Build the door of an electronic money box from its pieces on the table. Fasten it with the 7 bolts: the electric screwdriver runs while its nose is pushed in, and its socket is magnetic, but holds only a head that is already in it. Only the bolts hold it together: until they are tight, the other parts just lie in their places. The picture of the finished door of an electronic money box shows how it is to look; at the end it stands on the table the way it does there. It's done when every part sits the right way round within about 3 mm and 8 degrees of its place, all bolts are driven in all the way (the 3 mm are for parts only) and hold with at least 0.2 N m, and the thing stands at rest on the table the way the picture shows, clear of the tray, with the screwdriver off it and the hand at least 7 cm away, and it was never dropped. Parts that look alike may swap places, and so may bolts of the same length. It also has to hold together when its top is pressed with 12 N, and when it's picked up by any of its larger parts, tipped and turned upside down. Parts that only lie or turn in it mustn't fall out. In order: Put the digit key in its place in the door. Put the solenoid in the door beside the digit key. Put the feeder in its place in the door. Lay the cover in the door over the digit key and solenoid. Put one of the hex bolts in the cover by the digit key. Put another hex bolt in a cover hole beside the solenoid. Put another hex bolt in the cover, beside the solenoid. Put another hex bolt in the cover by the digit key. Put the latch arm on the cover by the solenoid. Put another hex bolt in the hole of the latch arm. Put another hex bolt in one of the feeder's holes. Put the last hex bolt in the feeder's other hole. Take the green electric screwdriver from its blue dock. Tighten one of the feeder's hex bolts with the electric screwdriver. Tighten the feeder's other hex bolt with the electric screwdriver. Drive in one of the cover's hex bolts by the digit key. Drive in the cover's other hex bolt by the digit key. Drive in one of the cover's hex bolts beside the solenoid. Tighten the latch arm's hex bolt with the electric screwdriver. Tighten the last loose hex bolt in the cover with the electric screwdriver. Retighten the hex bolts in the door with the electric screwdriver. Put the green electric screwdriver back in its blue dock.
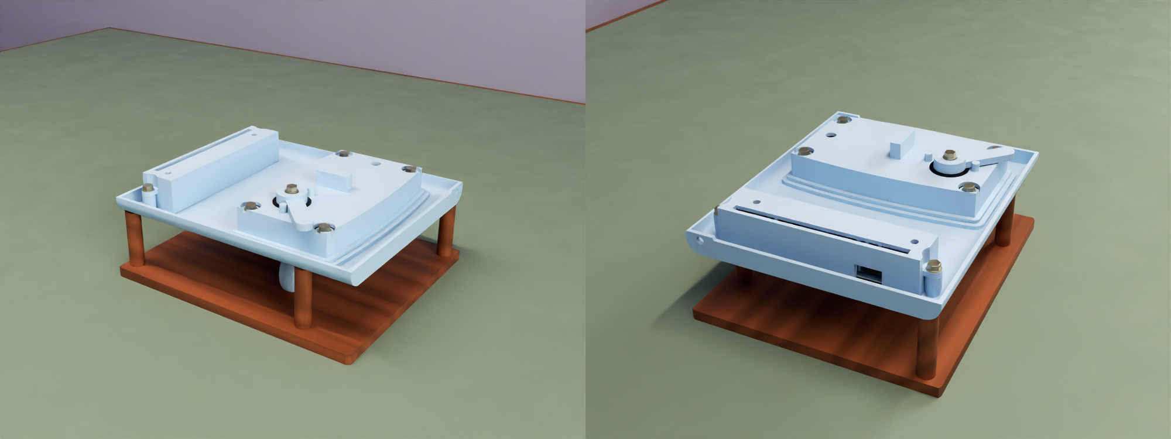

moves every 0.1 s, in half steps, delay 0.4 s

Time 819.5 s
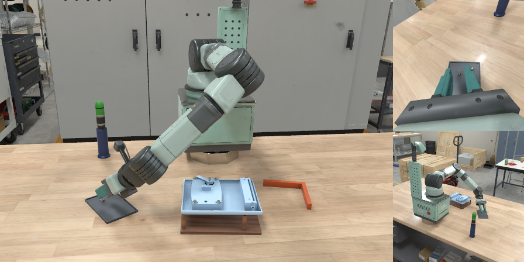C521 R435632479436559549561500579031e529545478

hold
R500500502500500500504
R500500502500500500504
hold
hold
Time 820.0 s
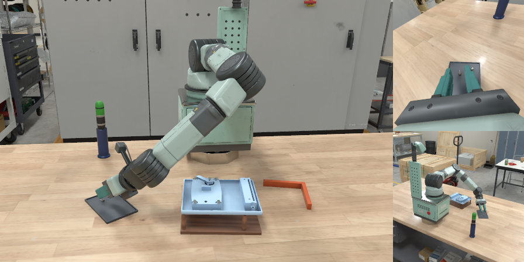C521 R435632478435557550561499579031e530547478

hold
hold
R500500500500500500503
hold
R500500500500500500495
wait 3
